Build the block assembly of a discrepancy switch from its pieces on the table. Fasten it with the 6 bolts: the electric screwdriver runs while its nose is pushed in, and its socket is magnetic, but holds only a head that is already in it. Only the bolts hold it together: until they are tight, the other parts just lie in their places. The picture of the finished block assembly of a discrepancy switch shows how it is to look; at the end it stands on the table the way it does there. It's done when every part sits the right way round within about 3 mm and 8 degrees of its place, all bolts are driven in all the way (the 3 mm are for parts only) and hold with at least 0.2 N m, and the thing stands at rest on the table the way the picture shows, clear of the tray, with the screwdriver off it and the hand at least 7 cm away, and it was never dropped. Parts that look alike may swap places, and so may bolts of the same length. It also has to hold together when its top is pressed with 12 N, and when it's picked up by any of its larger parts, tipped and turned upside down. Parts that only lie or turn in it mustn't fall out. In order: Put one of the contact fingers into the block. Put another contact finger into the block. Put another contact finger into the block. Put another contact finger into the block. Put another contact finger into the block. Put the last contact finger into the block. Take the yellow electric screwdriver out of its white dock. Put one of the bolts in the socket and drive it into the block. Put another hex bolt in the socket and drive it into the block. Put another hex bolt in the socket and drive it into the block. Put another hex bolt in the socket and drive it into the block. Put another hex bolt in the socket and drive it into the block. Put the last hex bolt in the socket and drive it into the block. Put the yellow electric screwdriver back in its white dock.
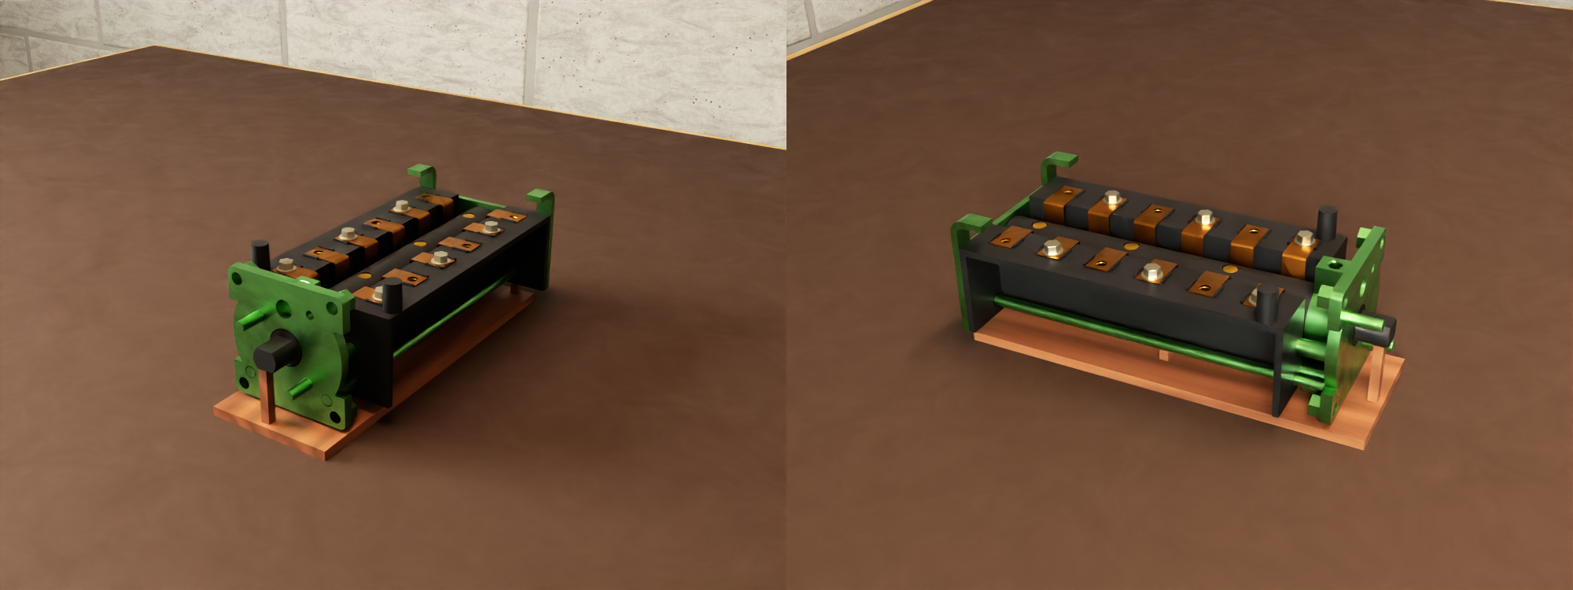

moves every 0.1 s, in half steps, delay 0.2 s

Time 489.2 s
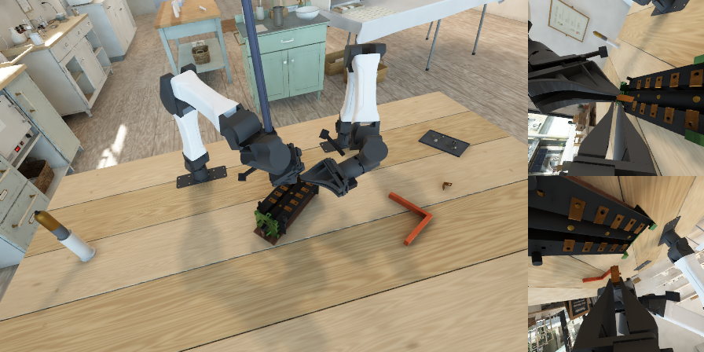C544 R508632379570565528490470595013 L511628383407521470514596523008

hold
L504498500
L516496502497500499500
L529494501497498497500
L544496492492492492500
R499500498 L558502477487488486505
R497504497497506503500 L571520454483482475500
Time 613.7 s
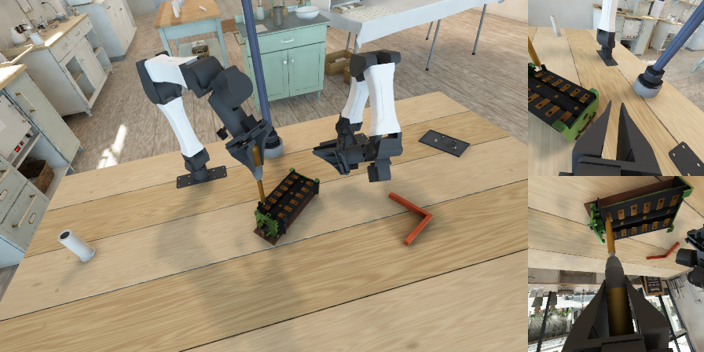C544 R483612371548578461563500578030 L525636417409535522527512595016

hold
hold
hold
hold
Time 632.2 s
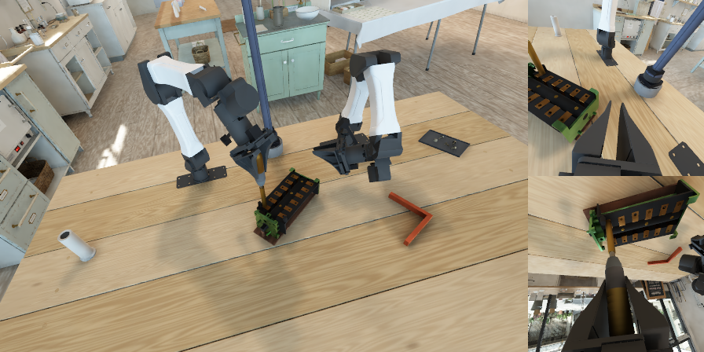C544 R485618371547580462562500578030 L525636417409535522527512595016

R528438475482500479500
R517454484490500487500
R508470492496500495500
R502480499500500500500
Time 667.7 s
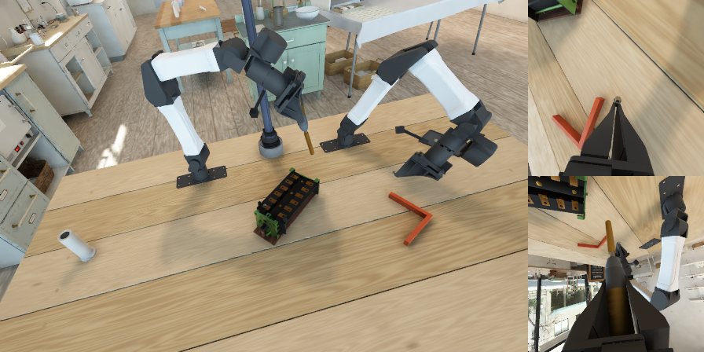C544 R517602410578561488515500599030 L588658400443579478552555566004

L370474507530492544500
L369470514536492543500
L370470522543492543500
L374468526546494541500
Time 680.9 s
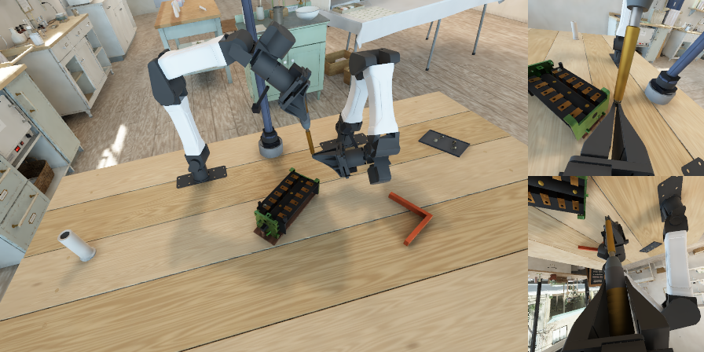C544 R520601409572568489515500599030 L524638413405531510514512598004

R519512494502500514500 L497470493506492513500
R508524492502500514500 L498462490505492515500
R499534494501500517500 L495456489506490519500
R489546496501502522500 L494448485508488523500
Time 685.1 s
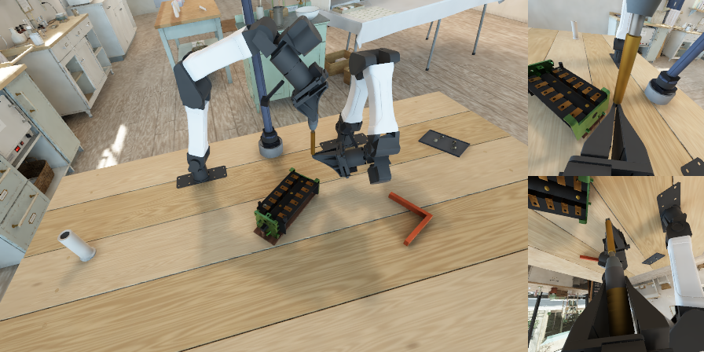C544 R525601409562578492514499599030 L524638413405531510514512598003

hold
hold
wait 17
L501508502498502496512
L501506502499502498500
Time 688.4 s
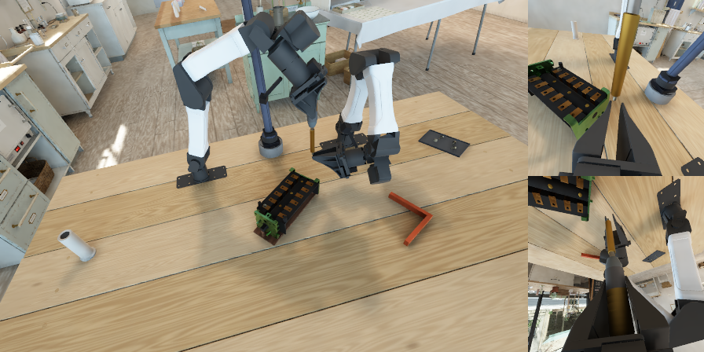C544 R523597405563577489518499598030 L524638412405531510514512598015

R439456389492532482500
R440474387494534485500
R440490382494534487500
R444508382494534492500
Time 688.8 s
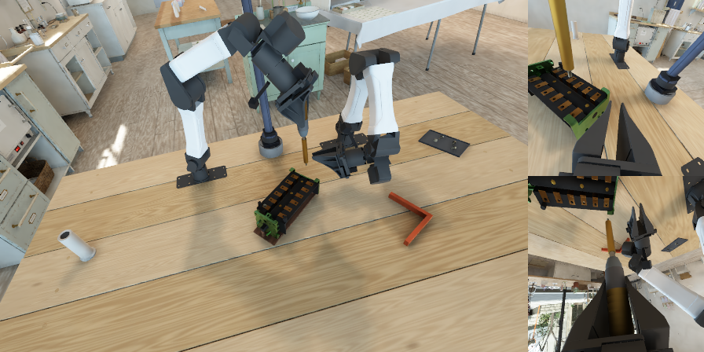C544 R513594387562574476536499593030 L524638413406531510514512598015

R446520386495532493500
R453530398496530495500
R459538411498526494500
R473534433495518493500
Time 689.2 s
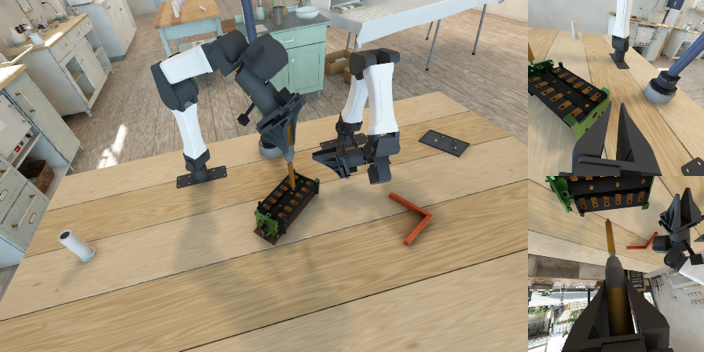C544 R502602369555576465554500584030 L524638413406531510514512598015

R486522454494512492500
R499506472
R506490484
R509482490
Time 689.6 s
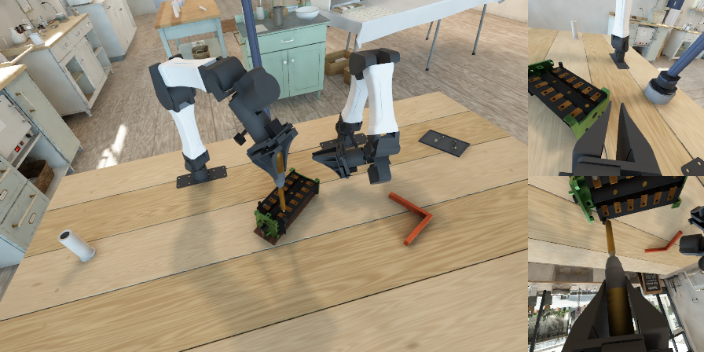C544 R497611361550578462561499579030 L524638413405531510514512598015

hold
hold
hold
hold
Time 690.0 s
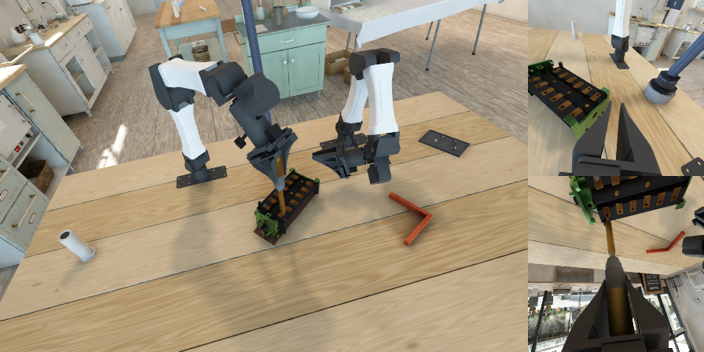C544 R497612360550578462562499579030 L524638413405531510514512598015

hold
hold
hold
hold
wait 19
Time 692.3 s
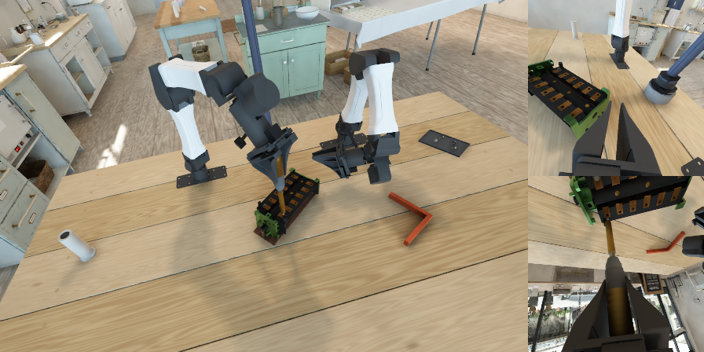C544 R497612360550578462562499579030 L524638413405531510514512598015

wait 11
R510474493
R513480494494498492500
R513486494495498493500
R513490494496498495500
R513490494
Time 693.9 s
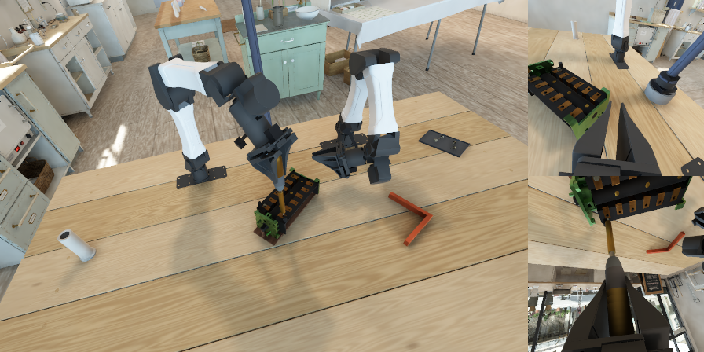C544 R498612361550578462561499579030 L524638413405531510514512598015

R513488494
hold
hold
hold
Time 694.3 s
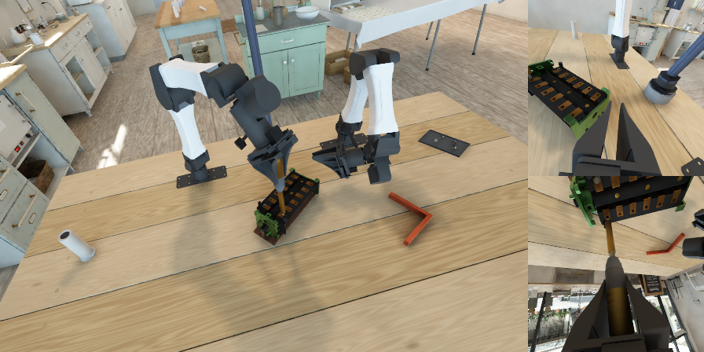C544 R498613361550578463561499579030 L524638413405531510514512598015

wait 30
R514486492
R512490488495500493500
R511492486496500495500
R514492487
R515490489496500495500
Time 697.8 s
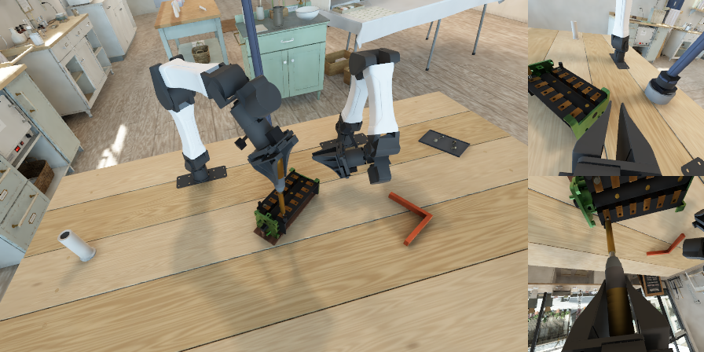C544 R498614360549579463561499579030 L524638413405531510514512598015

R513488490
R511486486495500493500
R512490488496500495500
R511494491
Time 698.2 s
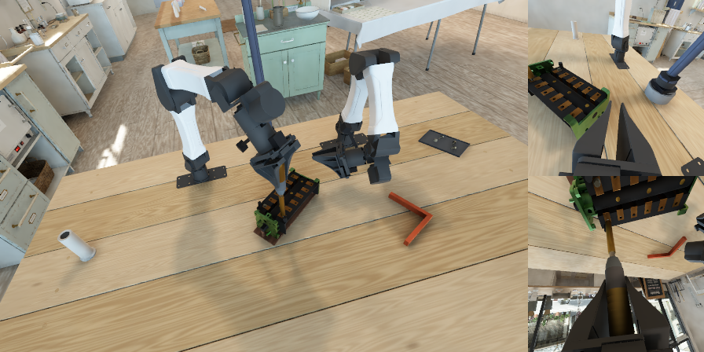C544 R498616360548580464561499579030 L524638413405531510514512598015

R508494492498500496500
R503498492499500498500
hold
hold
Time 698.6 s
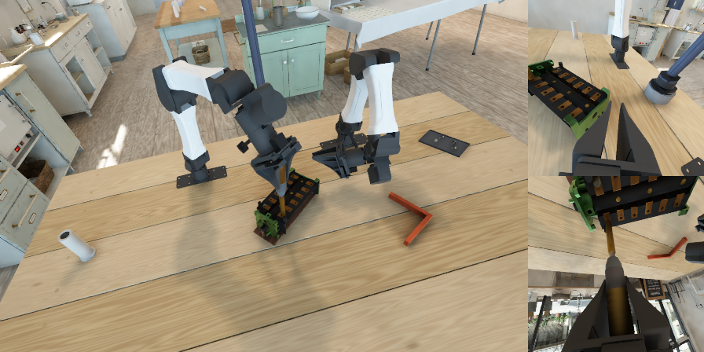C544 R498617360547581465561499579030 L524638413405531510514512598015

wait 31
R504494498497500497500
R505494502
R501500502497500499500
R498508505499500503500
R492516508502500506500
R488524512506500508500
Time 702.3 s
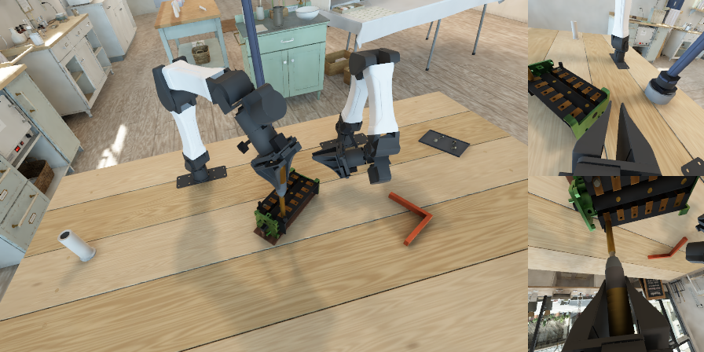C544 R498617360547581464561500579030 L524638413406531510514512598015

R486530513508500509500
R483536516510500513500
R483544521513500514500
R480552520513500516500
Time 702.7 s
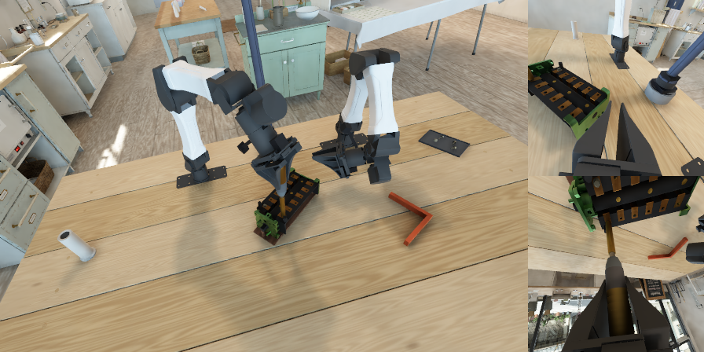C544 R499618360547581464561500579030 L524638413406531510514512598015

R477556523517500519500
R474558525518500521500
R470564526520500522500
R469568529521500524500
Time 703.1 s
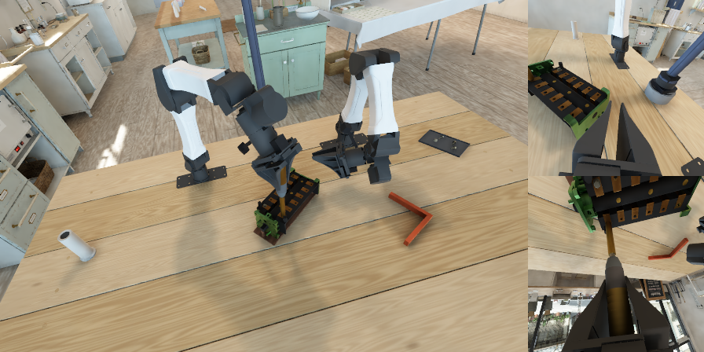C544 R499618360547581464561500579030 L524638413406531510514512598015

R470572531522500525500
R465574530
R462576532525500528500
R459582535526500530500
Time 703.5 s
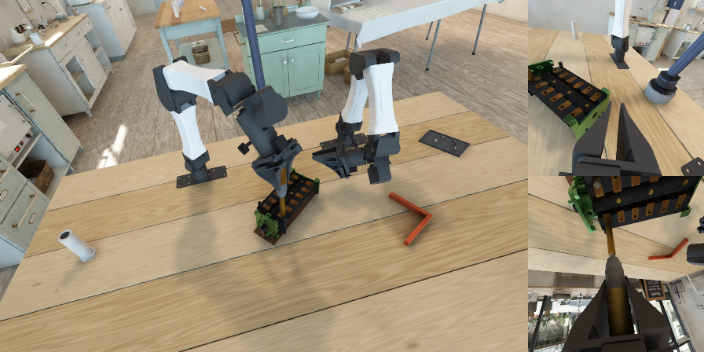C544 R498619360547581464561500579030 L524638413406531510514512598015

R458584538527500532500
R455586537528502534500
R456586539
hold
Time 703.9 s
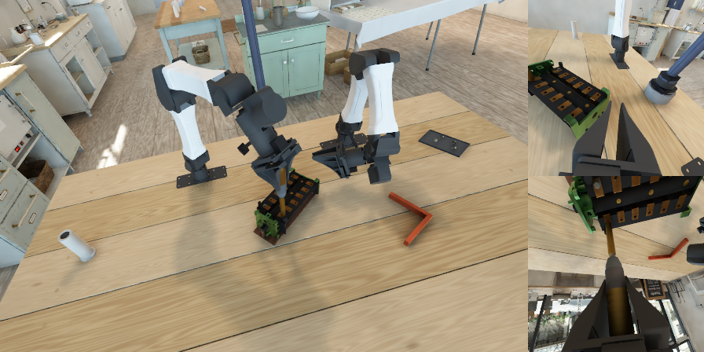C544 R498619360547581464561500579030 L524638413405531510514512598015

R456588539
R456588539
hold
hold
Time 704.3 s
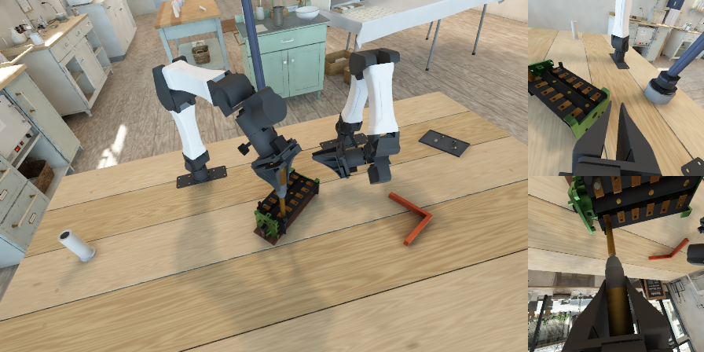C544 R498619360547581464561500579030 L524638413406531510514512598015

hold
hold
hold
hold
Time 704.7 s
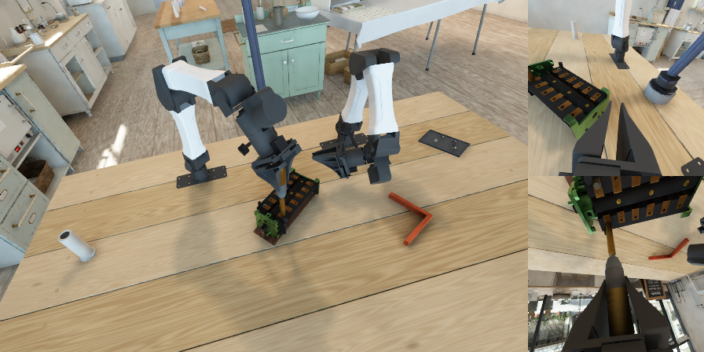C544 R498620360546581464561500579030 L524638413405531510514512598015

hold
hold
hold
hold
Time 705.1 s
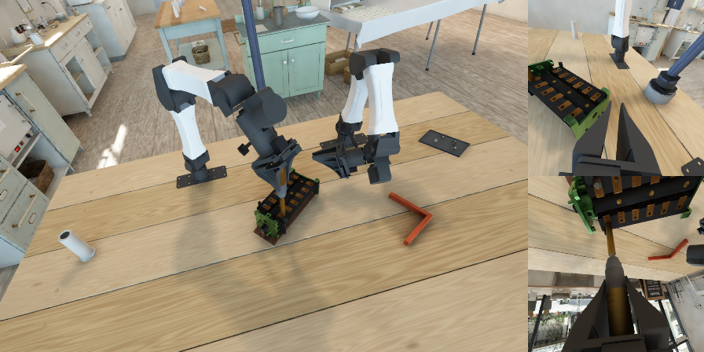C544 R498620360547581464561500580030 L524638413405531510514512598015

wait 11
R455584537
R464564529522502525500
R476540519515502515500
R486522513508502509500
R493506505504502505500
R499492498500502500500
R508480494496500495500
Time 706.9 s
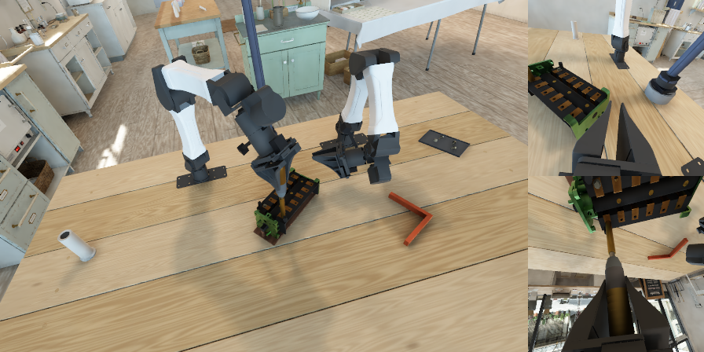C544 R498618360547580463561500579030 L524638413405531510514512598015

R510470489494502492500
R516462487491502489500
R520450485487500484500
R522444480483500481500
R528434479481500478500
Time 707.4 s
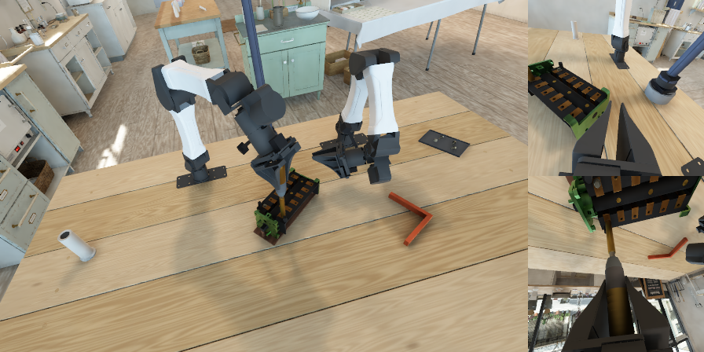C544 R498617360548580463561500579030 L524638413405531510514512598015

R526428474479500476500
R525434476480500478500
R519444483484500483500
R509462492491500493500
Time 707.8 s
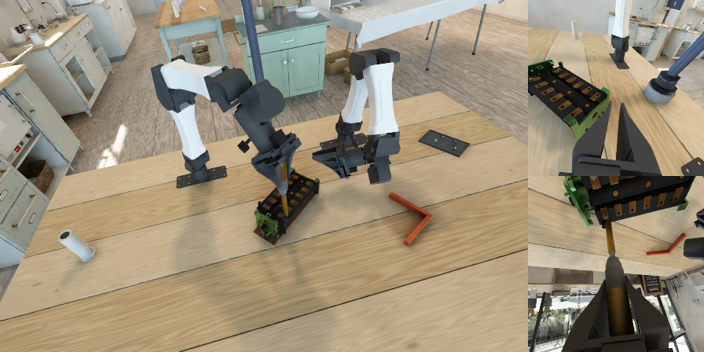C544 R500614359552576461561499579030 L524638413406531510514512598015

R500472496495502498500
R497480497501502502500
R497484499502500504500
R504482498500500500500
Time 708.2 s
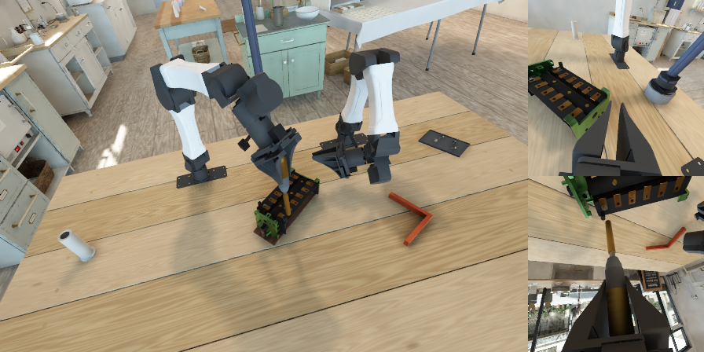C544 R500612359551576460561500579030 L524638413406531510514512598015

hold
hold
hold
R509478492492500492500
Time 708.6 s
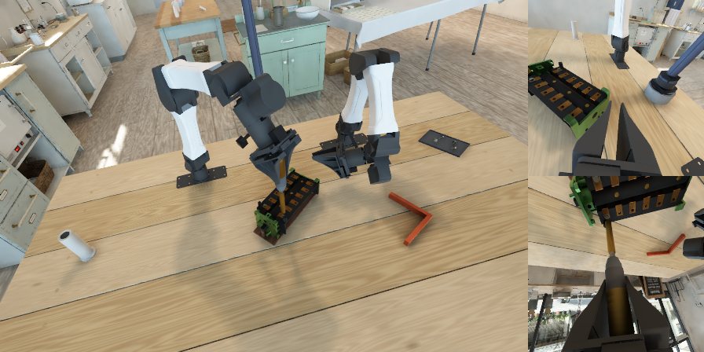C544 R498612360547580464561500579030 L524638413405531510514512598015

hold
R509478490
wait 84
R509476492 L501500497500500500496
R514476498492498492500 L504502494499498498500
R518472507492496491500 L512506488500496496500
R532466528490488487500 L531512476500490489500
R542460551488482481500 L552520460498484481500
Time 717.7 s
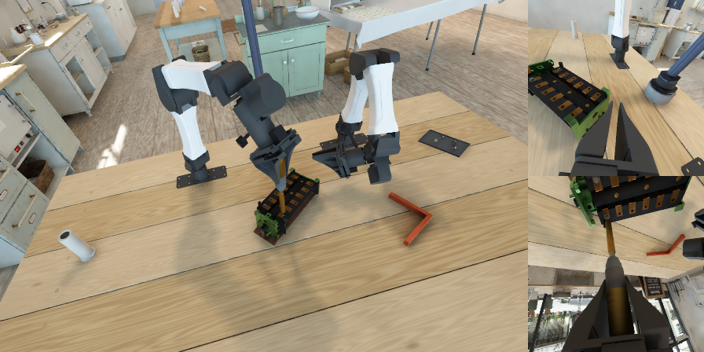C544 R499612361548580464561500580030 L525638412406532509514512598011

R550454579486474478500 L576528445498478475500
R551450598485470476500 L595532439498474470500
R552448608485466476500 L612532440499470468500
R548448614486466473500 L622530449501468467500
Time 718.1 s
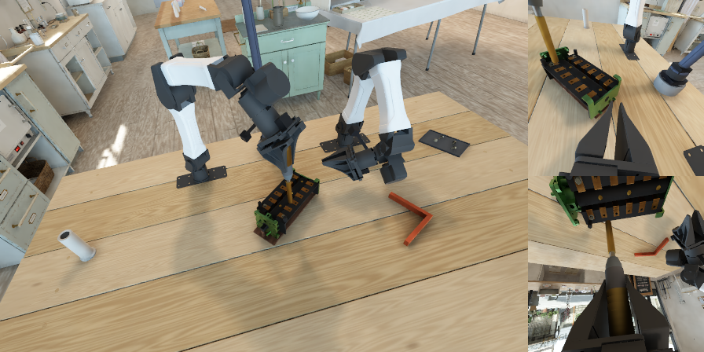C544 R505610373557576468549499587030 L536642404410544499504512599011

R540448622488464472500 L626530458501468467500
R532448628490464472500 L628530468503466468500
R524446629492464471500 L627530477506466469500
R516448622492464471500 L627528486509466470500
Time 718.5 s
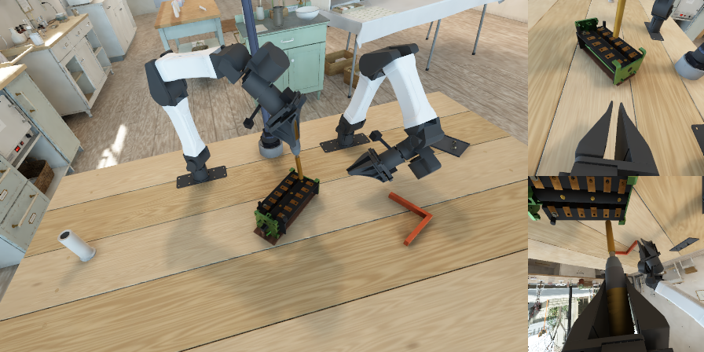C544 R511606394569569479530499595030 L557647397422560483488512599011

R508452608492468471500 L629526492511466469500
R505458587495474474500 L629522501511468471500
R506462559497484477500 L627520512514466472500
R507464532496490482500 L625518522514466472500
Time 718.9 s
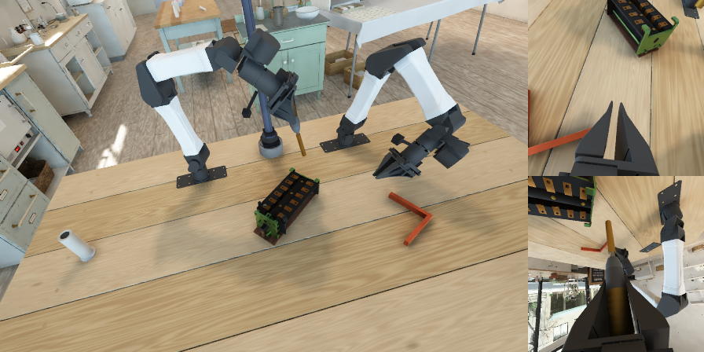C544 R511602414578562492511499599030 L578651395438574473471511595011

R510466513497496484500 L625518533515466474500
L627518541517466475500
L625514550517466475500
L619512557518466477500
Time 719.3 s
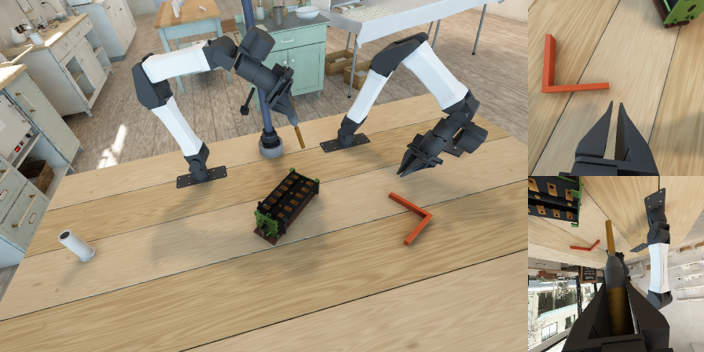C544 R511602418579561495507499600030 L599654399456584469454509589011

L616510567519466479500
L614506572519464479500
L611504578520466480500
L604502583521466482500
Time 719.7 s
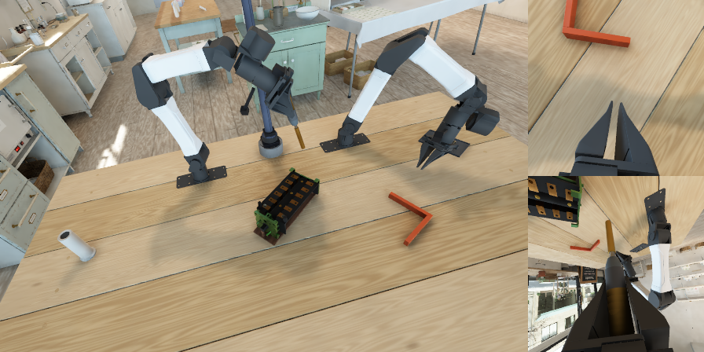C544 R511602418579561495507499600030 L619656410475592471439508579011

L595502592521466482500
L587500600521464484500
L580498605522464486500
L577494606522464486500
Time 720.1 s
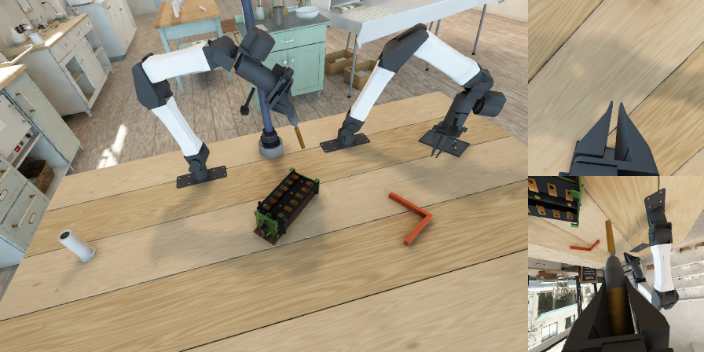C544 R511602418579561495507499600030 L636656424490597479425507566011

L569494609522464486500
L561496611521466489500
L553498612521468489500
L545502603520470491500
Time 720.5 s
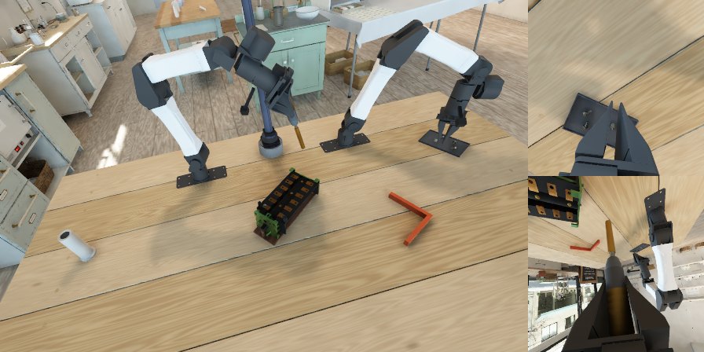C544 R511602418579561495507499600030 L649655442502600490414507550011

L529512581515476495500
L515520555510484498500
L508518529
L504514514
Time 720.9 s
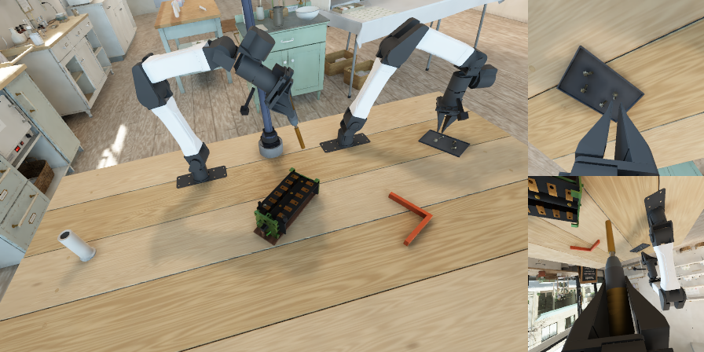C544 R511602418579561495507499600030 L654656457507600500408506538011

hold
hold
hold
hold
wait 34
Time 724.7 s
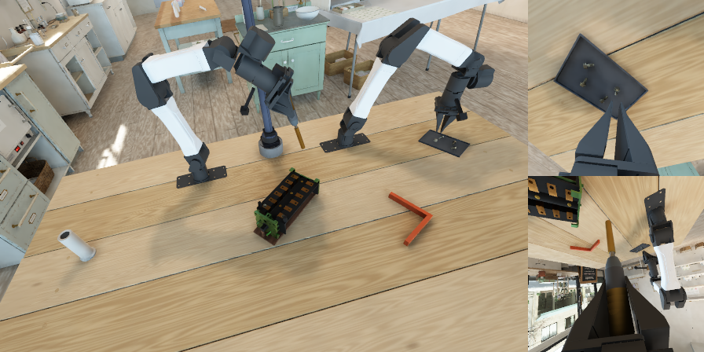C544 R511602418579561495507499600030 L655657458507600501407507537011

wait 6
L499508503
L497518503
L498528505
L499538503
L500540504500498500500
L500538504
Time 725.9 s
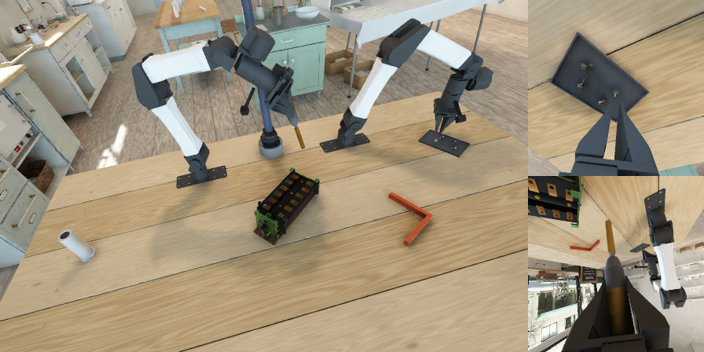C544 R511602418579561495507499600030 L655661458507600501407506537011

L499532503
L499524503
L500518504
hold
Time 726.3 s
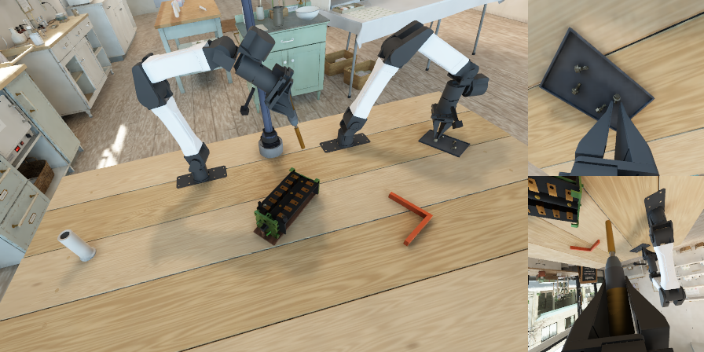C544 R511602418579561495507499600030 L655666458508600501407507537011

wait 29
L498506501
L497504499
L500502500500500500497
L500502500
hold
